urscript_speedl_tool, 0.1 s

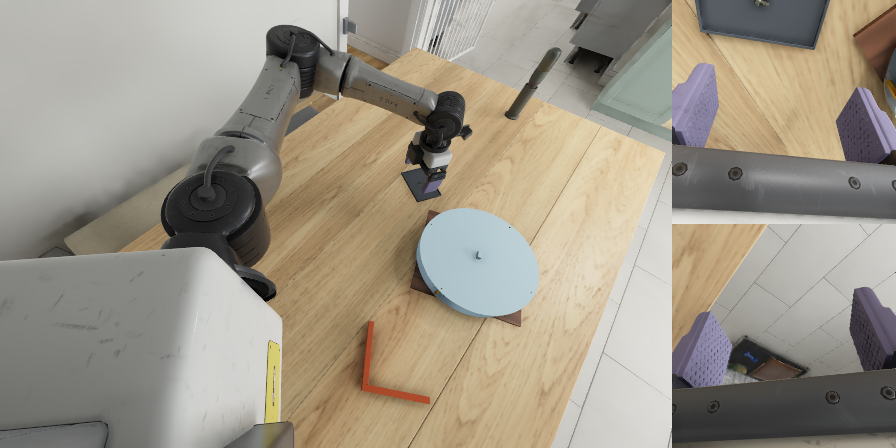R 238 458 -341, 0 100 0, 99 0 15, 94. L 225 525 456, 0 100 -1, 28 0 -96, 94. Base. Camera 619, 0 87 50, 100 0 0

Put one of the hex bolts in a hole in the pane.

speedl(in_tool([0.000, 0.000, 0.000, 0.00, 0.00, 0.00]), a=5) # right
rq_move(0) # right
speedl(in_tool([-0.004, -0.070, 0.009, 0.00, 0.00, 0.00]), a=5) # left
rq_move(1) # left
set_base([0.000, 0.000, 0.00])
